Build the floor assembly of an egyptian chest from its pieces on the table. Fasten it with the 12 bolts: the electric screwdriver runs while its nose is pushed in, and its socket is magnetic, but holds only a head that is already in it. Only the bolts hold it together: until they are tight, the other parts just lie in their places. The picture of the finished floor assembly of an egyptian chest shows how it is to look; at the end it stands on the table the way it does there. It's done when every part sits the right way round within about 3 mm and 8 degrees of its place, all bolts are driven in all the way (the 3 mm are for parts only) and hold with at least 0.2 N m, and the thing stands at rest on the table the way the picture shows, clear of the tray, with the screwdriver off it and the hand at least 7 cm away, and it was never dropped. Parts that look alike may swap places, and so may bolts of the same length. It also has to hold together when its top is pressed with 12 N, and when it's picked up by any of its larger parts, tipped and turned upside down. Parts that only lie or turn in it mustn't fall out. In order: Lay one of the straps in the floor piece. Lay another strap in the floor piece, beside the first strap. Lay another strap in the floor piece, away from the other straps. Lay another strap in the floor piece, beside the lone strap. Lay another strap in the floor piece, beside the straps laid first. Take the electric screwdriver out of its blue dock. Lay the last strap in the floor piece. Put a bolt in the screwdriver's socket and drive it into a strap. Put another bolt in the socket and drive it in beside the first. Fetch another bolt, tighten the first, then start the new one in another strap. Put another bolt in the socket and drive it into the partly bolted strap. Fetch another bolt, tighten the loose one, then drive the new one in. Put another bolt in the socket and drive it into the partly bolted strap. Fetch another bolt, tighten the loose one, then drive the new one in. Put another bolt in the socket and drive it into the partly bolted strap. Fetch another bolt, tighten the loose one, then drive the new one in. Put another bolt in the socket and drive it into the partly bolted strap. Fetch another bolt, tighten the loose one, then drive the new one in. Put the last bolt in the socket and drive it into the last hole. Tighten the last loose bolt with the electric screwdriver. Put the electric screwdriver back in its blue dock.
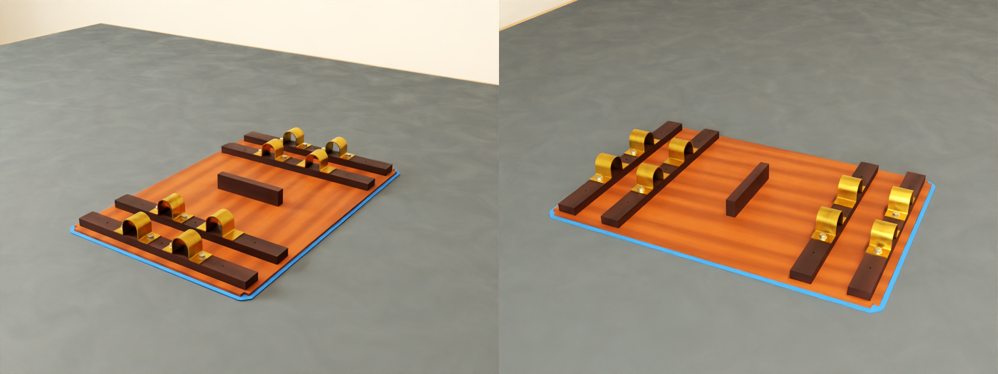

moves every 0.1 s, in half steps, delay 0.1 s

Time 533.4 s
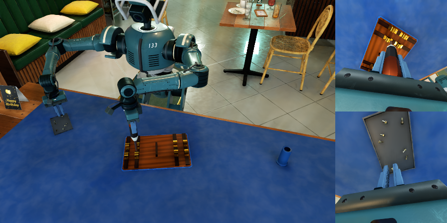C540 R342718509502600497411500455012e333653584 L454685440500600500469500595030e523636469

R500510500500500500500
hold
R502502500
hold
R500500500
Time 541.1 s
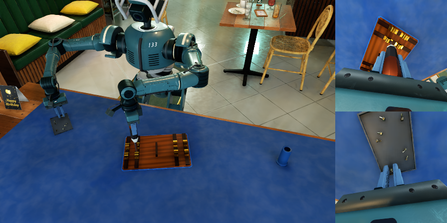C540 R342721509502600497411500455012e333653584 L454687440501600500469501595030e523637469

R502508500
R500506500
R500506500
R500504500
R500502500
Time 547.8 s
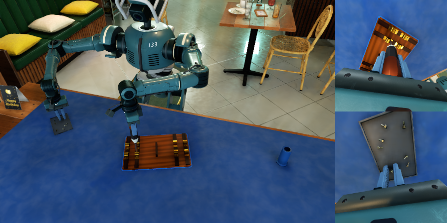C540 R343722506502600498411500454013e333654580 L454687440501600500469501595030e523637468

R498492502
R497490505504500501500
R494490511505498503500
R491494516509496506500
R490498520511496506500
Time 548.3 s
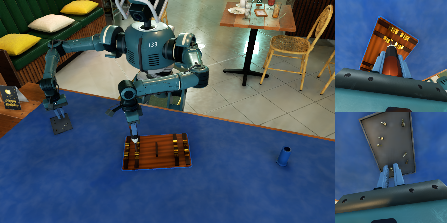C540 R342720508500600501411500453013e333653580 L454687440501600500469501595030e523637468

R493500515509496504500
R496500509505498503500
R497500505
hold
hold
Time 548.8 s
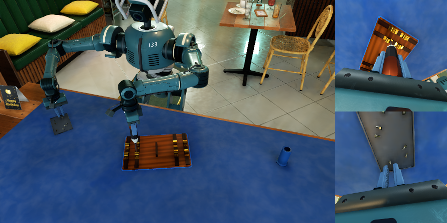C540 R340720511497600506412500452013e333653580 L454687440501600499469501595030e523637469

hold
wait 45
R502504498502506500500 L500502500500496502500
R504508499502512500500 L502502500500492502500
R502510498 L500500500500494500500
R500508500500504500500 L500498498
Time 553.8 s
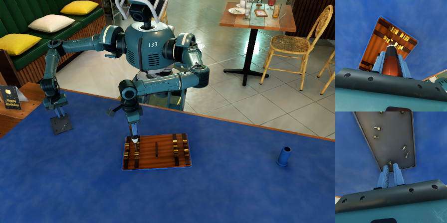C540 R341721511497600507410500456013e333654580 L454687440500600499466501594030e524637469

R500508500 L500494498
R500506500 L500490500
R500504500 L505486503
L513486509
L513494507
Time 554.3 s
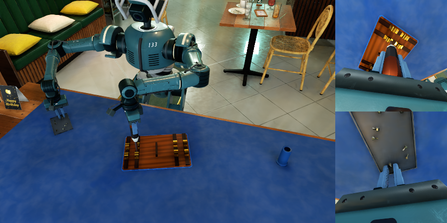C540 R341723511497600507410500457013e333654579 L455686441500600499466501594030e524636469

hold
hold
R500502500500500500487
hold
hold
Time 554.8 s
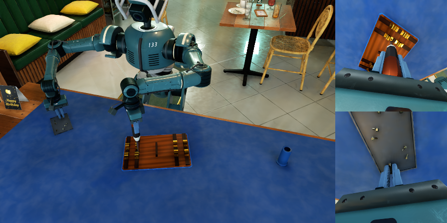C540 R341723510497600507410500457003e333654579 L456686441500600499466501594030e526636469

R502502502
hold
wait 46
L500496502
R500496500 L500492502
R500490500 L498484500
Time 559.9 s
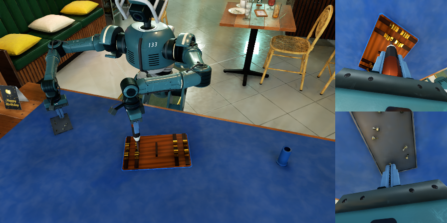C540 R341723511497600507410500457002e333654579 L456686441500600499466501594030e526636469

R505478497498498498500 L496474501500498500500
R512470492497496493500 L488468508500496500500
R530472482495490483500 L473464521500492500500
R550478467493482474500 L457464532500488500500
R568488455489476463500 L438466542500486500500
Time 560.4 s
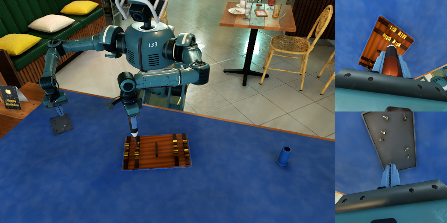C540 R346716508506600505413507452002e333653578 L452678444500600499461501592030e521632469

R583496445483472456500 L427470548500482500500
R589498443477470454500e504512468 L420470551500480502500
R591496443475470454500 L420472553500480502500
R589494443473472454500 L426476550500480500500
R587496442470474455500 L436482544500482500500
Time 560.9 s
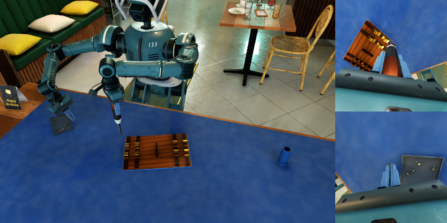C540 R366715494542591495434526429002e334657570 L433671457500600500447500585030e506627471

R589492443466476456500 L452492533500488500500
R589490443464478456500 L471502523500492502500
R587490442462480457500 L488506510
R585490442460482457500 L495506503
R581490445461486461500 L500504500
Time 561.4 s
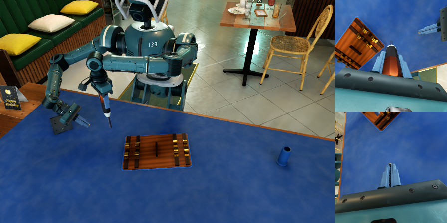C540 R390714478577562485464522409002e339669560 L422670465500600500438500579030e496626474

R578490451463490464500
R574488460469494471500
R566488469479496481500e528530473
R553490480489498492500
R541492488495500497500
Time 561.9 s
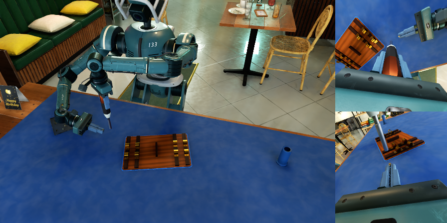C540 R411711466593530478477502403002e349682550 L422671464500600500438500579030e496627474

R528494493
R515498497
hold
hold
hold
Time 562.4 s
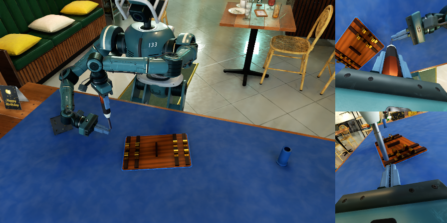C540 R418710464593529478477500403002e351683548 L422671464500600500438500579030e496627474

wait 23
R502498500
R506496501
R508494502
R509496504
R507496504
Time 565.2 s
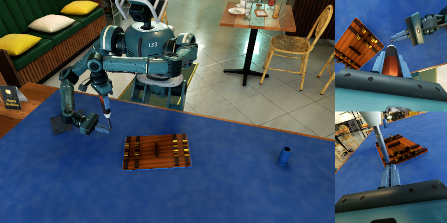C540 R419709464593529478477500403002e351683548 L422671464500600500438500579030e496627474

R506496501
R502496500
R502496500
R500496500
R500494500
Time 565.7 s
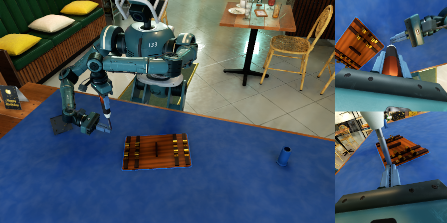C540 R420709465593529478477500403002e351683548 L422671464500600500438500579030e496627474

L500498502500504500500
L500498500500510498500
L500500500500516500500
L500500500500518500500
L500500500500514500500
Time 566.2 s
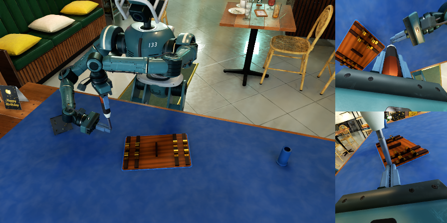C540 R420708465593529478477500403002e350683548 L422671464500600499446501584030e496627474

L500498500
hold
hold
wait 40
R500500500500500500514
R500500500500500500510
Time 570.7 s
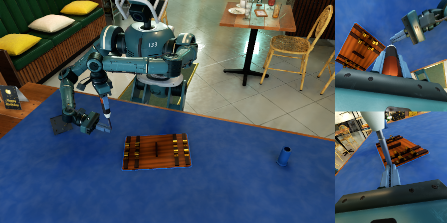C540 R420708465593529478477500403002e350683548 L422670464500600499449501586030e496627474

hold
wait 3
R500500502 L502498500
R493502503 L506496499
R483502505502500500500 L514494493
R470504506508502502500 L524494481
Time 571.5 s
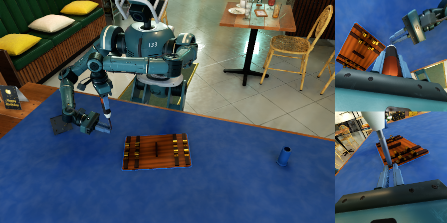C540 R419708465593529478477500403012e350683549 L423671464500600499449501586030e496627474

R459506510518506504500 L537498467
R452510515535512507500 L551506451
R446510515553518511500 L559512443
R443510517569528514500 L562514437
R439510518576536518500 L562514435
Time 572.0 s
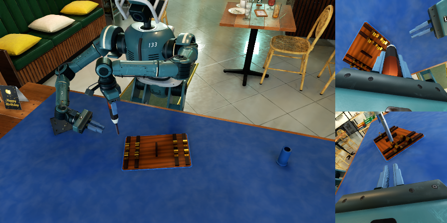C540 R408710468589539479468524408012e345677552 L434672454500600499449500586030e506628471

R439510518578542518500e476438507 L562514435
R439510518574548517500 L558514436
R437508518571554521500 L552516443
R439508518567558522500 L541520457
R439508518565562521500 L528524471
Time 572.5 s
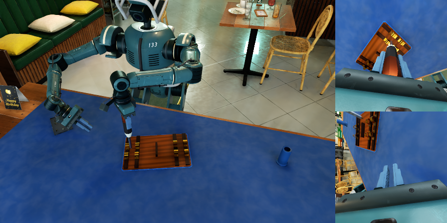C540 R391712473572568483431563464012e339662555 L450676437500600500449500586030e517632469

R437508518561564523500 L516526483500500498500
R437506518554568523500 L506524493
R437506520550572525500 L502520498
R437506520546576526500 L500512500
R437504518539578528500 L500506500
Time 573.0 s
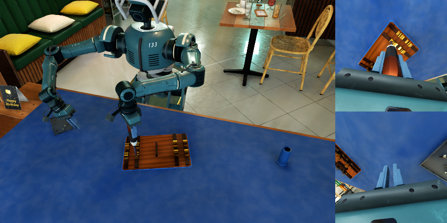C540 R375713478545589489423545545012e337651556 L454684432501600500449501586030e520636469

R437504520535578530500e500468500
R437504520528580530500
R437506518522580531500
R443510517517574528500
R452510513509560524500
